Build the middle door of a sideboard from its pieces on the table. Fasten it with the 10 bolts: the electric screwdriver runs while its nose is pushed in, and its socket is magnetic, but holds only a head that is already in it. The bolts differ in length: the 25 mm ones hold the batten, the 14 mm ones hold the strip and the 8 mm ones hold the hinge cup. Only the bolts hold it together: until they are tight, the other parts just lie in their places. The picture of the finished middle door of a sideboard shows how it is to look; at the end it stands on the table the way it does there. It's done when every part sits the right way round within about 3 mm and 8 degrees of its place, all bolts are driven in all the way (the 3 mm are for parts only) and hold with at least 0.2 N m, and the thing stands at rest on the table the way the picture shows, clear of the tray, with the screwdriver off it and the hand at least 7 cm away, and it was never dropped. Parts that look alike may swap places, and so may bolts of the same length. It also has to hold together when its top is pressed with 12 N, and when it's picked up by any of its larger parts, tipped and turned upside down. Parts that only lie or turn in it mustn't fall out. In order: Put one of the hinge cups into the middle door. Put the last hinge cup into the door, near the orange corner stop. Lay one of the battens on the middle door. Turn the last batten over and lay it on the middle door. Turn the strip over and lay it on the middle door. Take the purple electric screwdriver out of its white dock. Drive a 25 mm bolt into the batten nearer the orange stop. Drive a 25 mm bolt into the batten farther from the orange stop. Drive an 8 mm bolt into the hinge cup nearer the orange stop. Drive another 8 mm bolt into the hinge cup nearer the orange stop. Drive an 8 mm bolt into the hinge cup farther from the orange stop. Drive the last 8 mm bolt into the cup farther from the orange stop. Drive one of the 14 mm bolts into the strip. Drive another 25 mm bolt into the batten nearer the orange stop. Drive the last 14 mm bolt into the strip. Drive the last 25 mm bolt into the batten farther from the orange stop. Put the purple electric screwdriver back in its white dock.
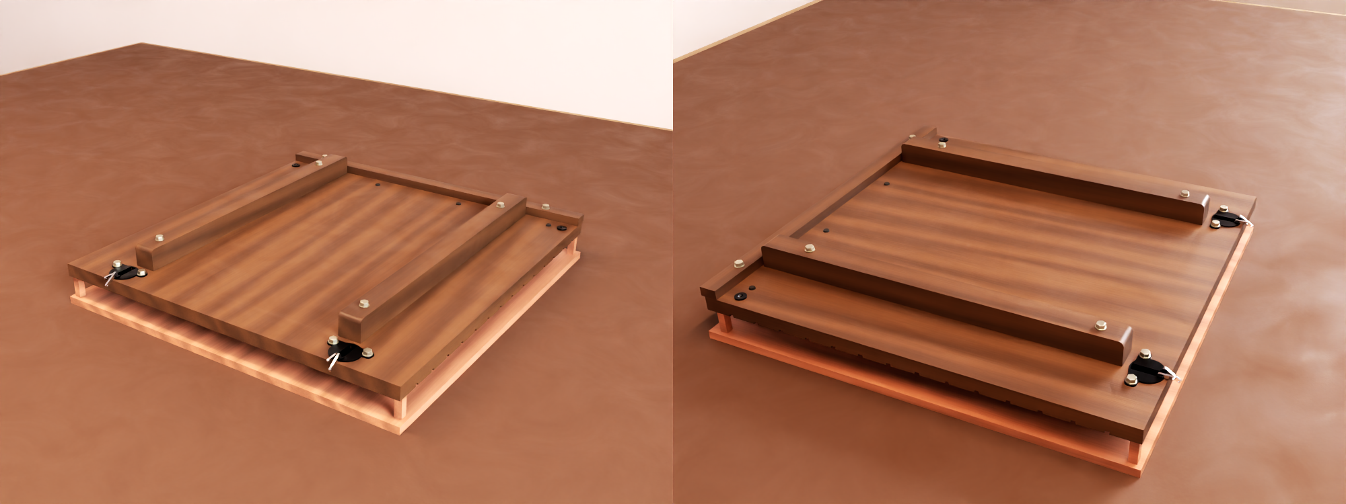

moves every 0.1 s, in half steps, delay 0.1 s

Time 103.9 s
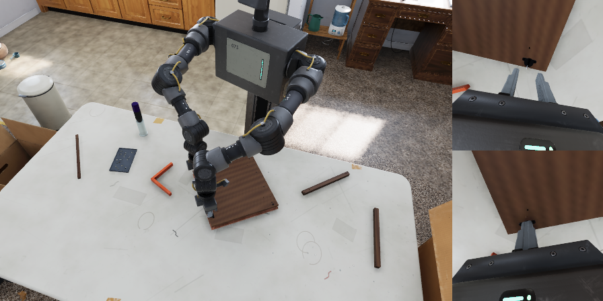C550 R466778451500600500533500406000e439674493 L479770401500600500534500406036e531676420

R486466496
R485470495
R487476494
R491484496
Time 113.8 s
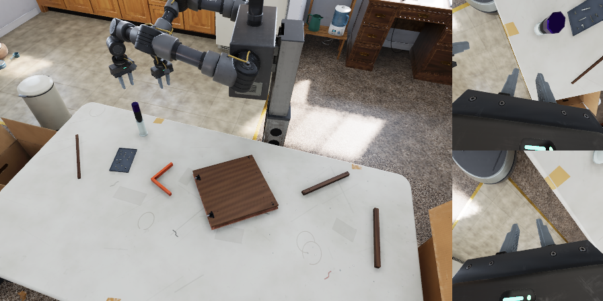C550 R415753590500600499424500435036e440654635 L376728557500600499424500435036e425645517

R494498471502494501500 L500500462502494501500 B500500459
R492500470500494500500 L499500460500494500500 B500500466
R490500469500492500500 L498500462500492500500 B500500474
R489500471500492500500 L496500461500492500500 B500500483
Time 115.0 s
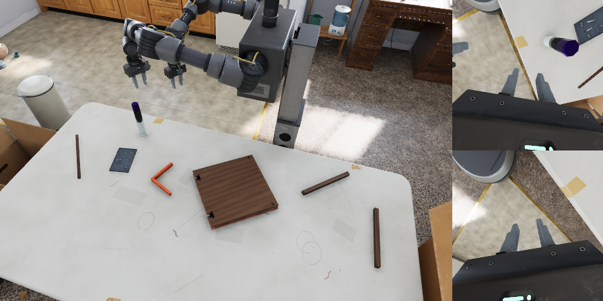C550 R435752586500600500422500437036e467654629 L395727554500600500422500437036e430643508

B486500501
R480514504 L479518503500498496500 B498500503
R484510497 L483512494 B501500509
R495500482500496500500 L499500478500496500500 B501500517
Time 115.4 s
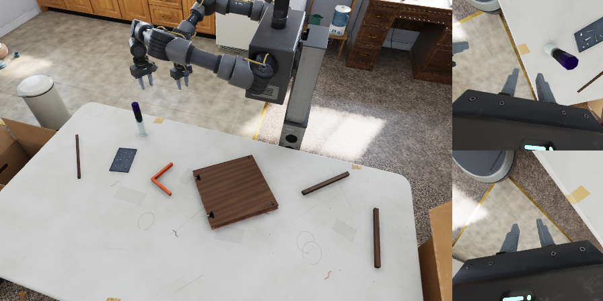C550 R439753584500600500423500437036e475654626 L399728552501600500423500436036e438643506

R503492469499494502500 L512490464501494503500 B500500524
R502492466500494500500 L511492457502494501500 B500500531
R494498469500494500500 L502498461500494500500 B500500537
R489504475500494500500 L495504467500494500500 B500500543
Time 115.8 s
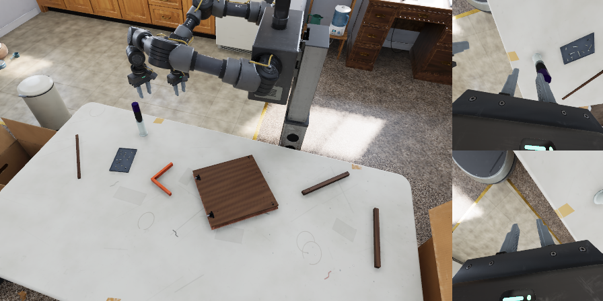C550 R437752568500600499431500428036e469655616 L401727532500600500431500427036e440643492

R493504477500494500500 L499504469500494500500 B500500548
R500498476500494500500 L506498468500494500500 B500500554
R504496473502494501500 L512496468500494500500 B500500559
R504498473500494500500 L512498468 B500500565
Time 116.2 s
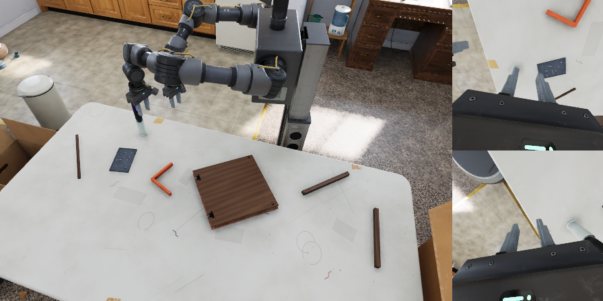C550 R434753544501600499446500416036e461655596 L406728502500600500446500416036e450643468

R500500476500494500500 L509500471500496500500 B500500569
R500500480 L507500475500496500500 B500500572
R503500484499496502500 L509500480500496500500 B500500575
R507498485 L512498483500496500500e508494486 B500500579
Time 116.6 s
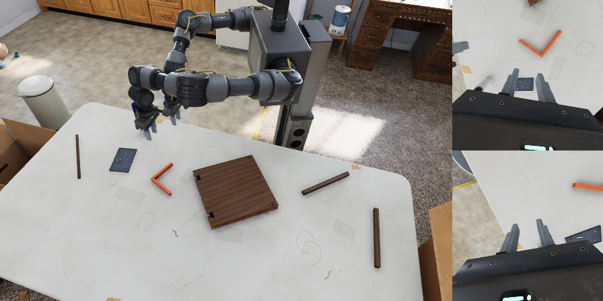C550 R438753512501600500468500405036e455656569 L421728464500600500468500405036e471643440

R507498485500496500500 L513498486500496500500 B500500582
R506498487 L512498488 B500500583
R504500491500498500500 L509500491500498500500 B500500584
R504500495 L507500494 B500500584
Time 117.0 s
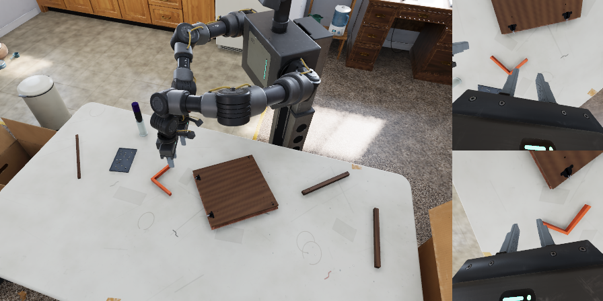C550 R452753480501600500494500400036e455656540 L449728429500600500495500400036e502642418

R503500497 L505498498 B500500586
L505498498 B500500585
L503498499 B500500584
R499498502 L499500502 B500500583
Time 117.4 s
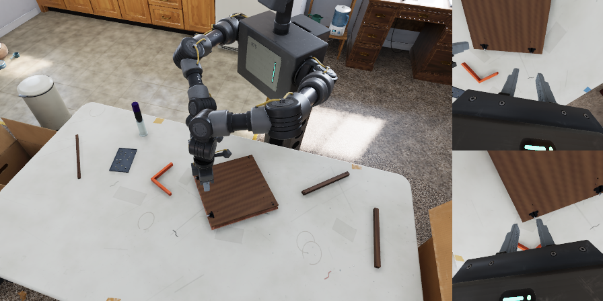C550 R473753453501600500520500402036e461656512 L483728403500600500521500402036e538642406

R496498505 L493500506 B500500580
R492498507 L490498507 B500500578
R492500507500502500500 L488498508500502500500 B500500574
R490500508500504500500 L484498506 B500500570
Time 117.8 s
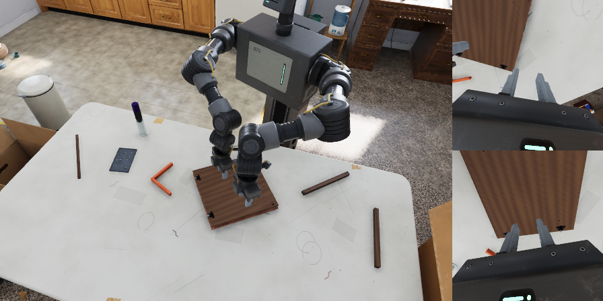C550 R497753434501600500543500410036e471656488 L518728388500600500543500410036e571642404

R487500509500504500500 L481500507500504500500 B500500566
R485500509500504500500 L480500506500504500500 B500500562
R483498508 L476500504500504500500 B500500557
R481498509500504500500 L474498504500504500500 B500500551
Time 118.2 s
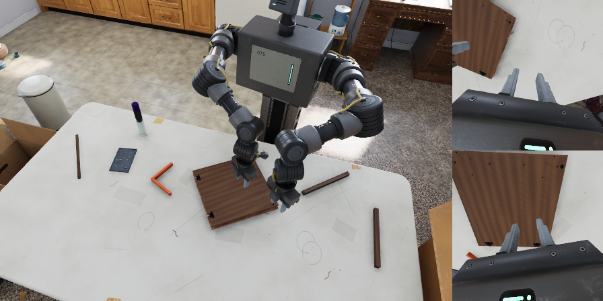C550 R517753424500600500557500418036e482656471 L546728383500600500558500418036e596643409

R478500510500506500500 L472500505500506500500 B500500545
R476500509500506500500 L469500506 B500500540
R474500508500504500500 L467500505498506499500 B500500533
R474500508500506500500 L466498502498506499500 B500500527
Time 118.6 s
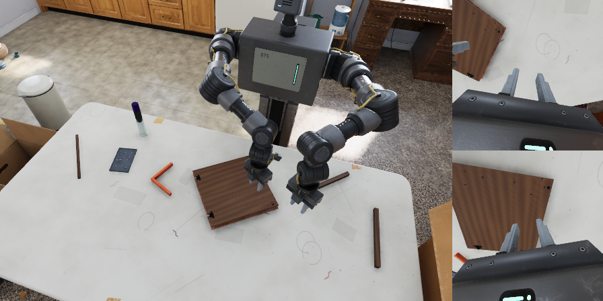C550 R529753421500600500565500424036e489655460 L562728382500600500566500425036e610643415

R472500509500506500500 L464498501500506500500 B500500520
R472500509500506500500 L464500501500506500500 B500500513
R470500508500506500500 L462500500500506500500 B500500506
R472500509500506500500 L462500500500506500500
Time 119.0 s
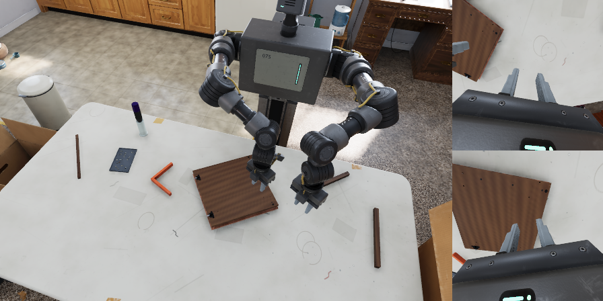C550 R530753420500600500566500425036e489655456 L564728382500600500566500425036e611643418

R477500507500506500500 L469500501500506500500
R485500504 L479500502
R492500503500502500500 L488500501
hold
